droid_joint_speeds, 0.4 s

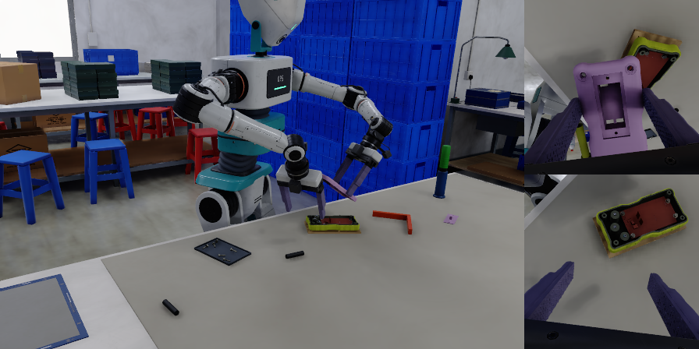R joints 93 75 -119 116 -75 49 -61, 361 -247 862, 1 46 -89, 100 -1 0, 102. L joints 75 22 -92 80 -67 68 -77, 411 -25 876, -35 -48 -81, 81 -59 0, 83. Torso joints 396. Base. Camera 813 -1496 1401, -42 86 -31, 90 44 3

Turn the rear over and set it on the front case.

[0.15, 0.07, -0.10, 0.30, -0.96, 0.60, 0.72, 0.20, 0.34, -0.51, -0.42, 0.10, -0.58, 0.07, 0.26, 0.43, 0.002, 0.000, 0.000, 0.000]
